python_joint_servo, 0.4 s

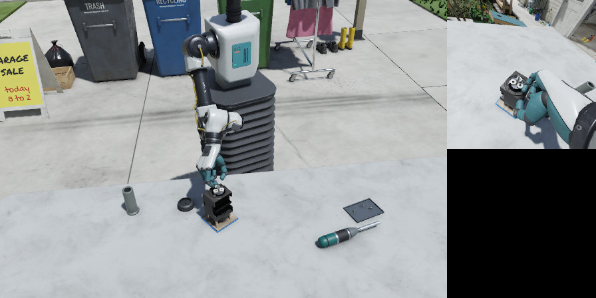R joints 28 4 105 -18 -92 60, 562 -307 891, 32 19 -93, 50 -87 0, 9, tips 18 30 106, 18 65 108, 6 43 74, -10 40 66, -21 39 60. Torso joints 288. Base. Camera 1513 -626 1750, -77 28 -58, 38 92 -6
arm.servo_j([0.492, 0.066, 1.831, -0.318, -1.599, 1.052])
arm.gripper.move(0.009)
arm.move_thumb(0.018, 0.030, 0.106)
arm.move_index(0.018, 0.065, 0.108)
arm.move_middle(0.006, 0.043, 0.074)
arm.move_ring(-0.010, 0.040, 0.066)
arm.move_little(-0.021, 0.039, 0.060)
torso.move(0.288)
base.move(0.000, 0.000, 0.000)

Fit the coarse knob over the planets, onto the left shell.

arm.servo_j([0.491, 0.066, 1.840, -0.316, -1.607, 1.049])
arm.gripper.move(0.010)
arm.move_index(0.018, 0.064, 0.108)
arm.move_little(-0.021, 0.040, 0.059)
